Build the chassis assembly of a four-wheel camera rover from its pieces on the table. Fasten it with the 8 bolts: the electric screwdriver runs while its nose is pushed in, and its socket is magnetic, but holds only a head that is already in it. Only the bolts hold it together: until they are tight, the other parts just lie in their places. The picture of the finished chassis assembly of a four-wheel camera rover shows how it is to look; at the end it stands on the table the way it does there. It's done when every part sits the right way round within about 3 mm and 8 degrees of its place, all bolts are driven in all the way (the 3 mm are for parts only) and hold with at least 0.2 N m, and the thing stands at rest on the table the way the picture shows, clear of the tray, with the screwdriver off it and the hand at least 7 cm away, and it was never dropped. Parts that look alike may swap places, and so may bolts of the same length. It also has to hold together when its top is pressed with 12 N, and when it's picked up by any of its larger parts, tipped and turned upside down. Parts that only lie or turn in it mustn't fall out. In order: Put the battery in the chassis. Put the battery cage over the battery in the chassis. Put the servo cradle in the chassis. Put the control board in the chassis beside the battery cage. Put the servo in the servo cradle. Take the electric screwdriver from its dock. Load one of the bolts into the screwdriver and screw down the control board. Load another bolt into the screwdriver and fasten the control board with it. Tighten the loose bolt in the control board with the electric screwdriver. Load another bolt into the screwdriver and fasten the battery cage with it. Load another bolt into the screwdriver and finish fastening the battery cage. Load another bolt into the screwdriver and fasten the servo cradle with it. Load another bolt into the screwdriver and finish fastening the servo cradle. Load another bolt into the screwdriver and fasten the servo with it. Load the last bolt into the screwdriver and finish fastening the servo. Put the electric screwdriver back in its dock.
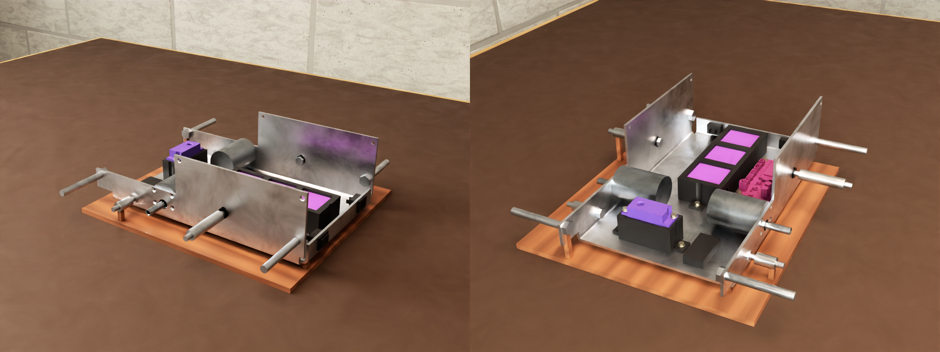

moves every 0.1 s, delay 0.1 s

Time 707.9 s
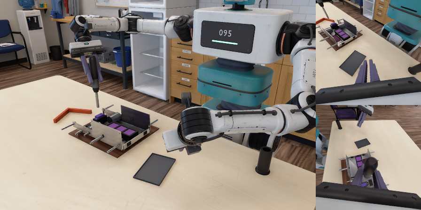C525 R444583489534576445414501448029e469544584 L528615412499575566596483521009e599572390

R535475470500495500500 L546502468488500499500
R536477471500495500500 L547503469489501499500
R536479471500495500500 L545504470490501499500
R537480471500495500500 L540502473490500499500
R538481472500495499500 L531500479492500499500
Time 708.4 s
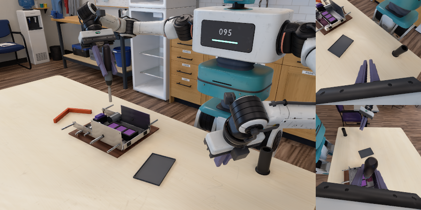C525 R463571473538577449419501441029e462548573 L552616395499587549596488524009e623567385

R538483474500495499500 L521500485495501500500
R539485474500495500500 L512500491497501500500
R541486473499495500500e490501469 L505500496
R543488474499495500500 Le501496498
R544490475500495500500
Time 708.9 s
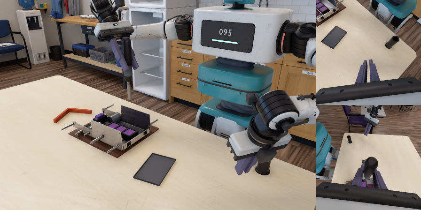C525 R483564460542577453425501434029e456551555 L559616391499590544596489524009e629565384

R545492476500495500500
R544494477499495499500
R544495478499495499500
R545496478500495500500
R546498478500495500500e503495459
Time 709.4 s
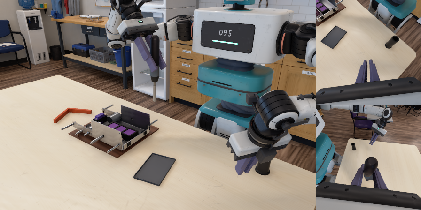C525 R510561446546578457432501427029e455550533 L559616391500590544596489524009e629565384

R547501479500494499500 L501500500
R547504481499494499500
R546506483499495499500
R546507484499495500500
R547508485499495500500
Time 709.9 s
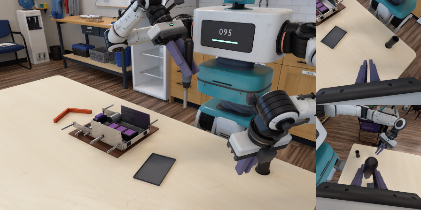C525 R533563437551577462439501421029e460550511 L559616391500590544596489524009e629564384

R547510485500495499500e516498465
R547512486500495499500
R547514487499496499500
R547515488499496499500
R546516489499495499500
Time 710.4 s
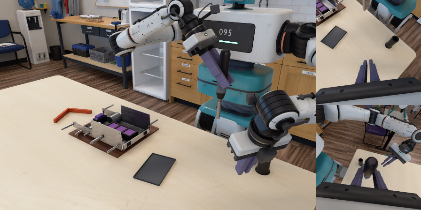C525 R562571429555577467447501415029e470550492 L559616391500590544596489524009e629564384

R546518491499495500500
R545519492500496499500
R543519493500496499500
R538519494499496499500
R533518495499497499500
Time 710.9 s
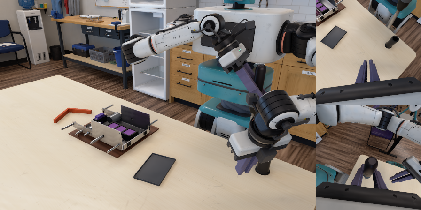C525 R586581425558576471455501411029e485555479 L559616391500590544596489524009e629564384

R525519497
R516521498500499500500
R509524499500499500500
R503526500
R501525500
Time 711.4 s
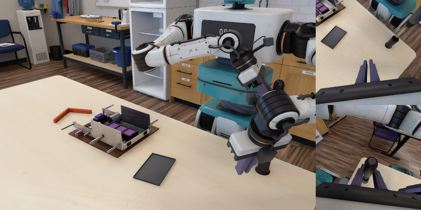C525 R595594424559576473457501410029e490561476 L559616391500590544596489524009e629564384

R500522500
R499516500
R499510500
R499506500
hold
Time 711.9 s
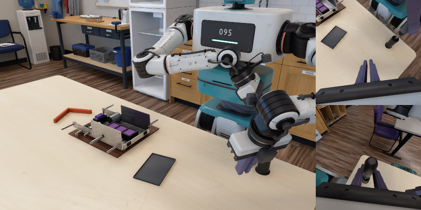C525 R595602424559576473457501410029e490566478 L559616391500590544596489524009e629564384

hold
hold
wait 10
R500500500
R500501500
R500503500
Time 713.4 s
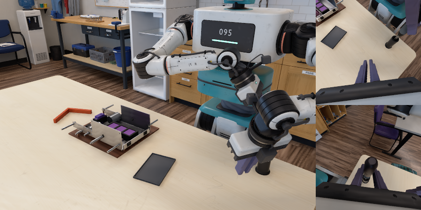C525 R595602424559576473457501410029e490566478 L559616391500590544596489524009e629564384

R500506500e498500501
R500508500
R499511500
R500513500
R500513500
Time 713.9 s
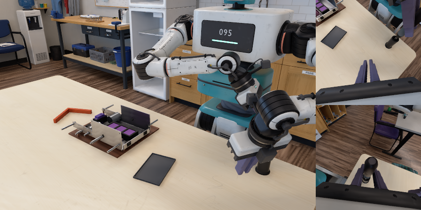C525 R595607423559576473457501410029e490568479 L559616391500590544596489524009e629564384

R500512500
R500509500
R500506501
R499504501
R499502501
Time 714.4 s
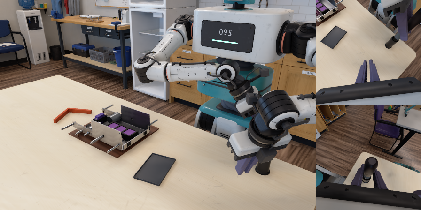C525 R595613423559576473457501410029e491571480 L559616391500590544596489524009e629564384

hold
hold
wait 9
R500501500500499500530
hold
hold
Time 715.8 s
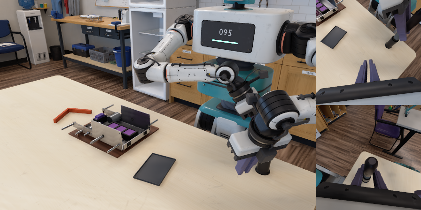C525 R595613423559576473458501409029e490571480 L559616391500590544596489524009e629564384

hold
hold
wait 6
R499499500
R497496501
R494492503
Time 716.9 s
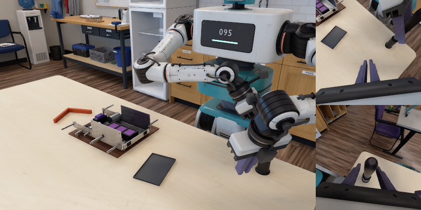C525 R594613424559576473458501409059e490570480 L559616391500590544596489524009e629564384

R489485506
R484478508
R479473511
R477469512
R478471511
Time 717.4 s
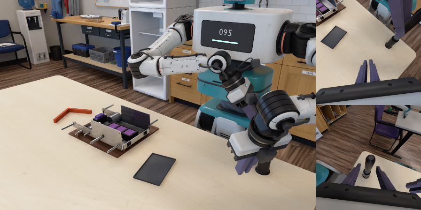C525 R585600428559576472457500409059e481564485 L559616391499590544596489524009e629564384

R481475509
R486481507500500500500
R492488504
R496495502
hold
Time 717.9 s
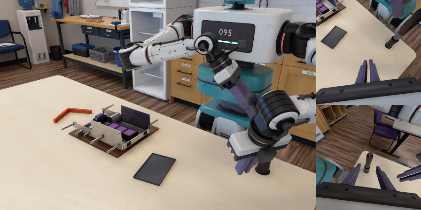C525 R578591432559576472457500410059e476560488 L559616391499590544596489524009e629564384

hold
hold
hold
hold
hold
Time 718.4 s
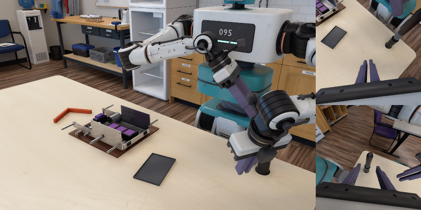C525 R578591432559576472457500409059e476560488 L559616391500590544596489524009e629564384

hold
hold
hold
hold
hold
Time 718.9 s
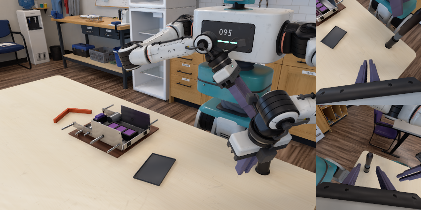C525 R578591432559576472457500410059e476560488 L559616391500590544596489524009e629564384

done
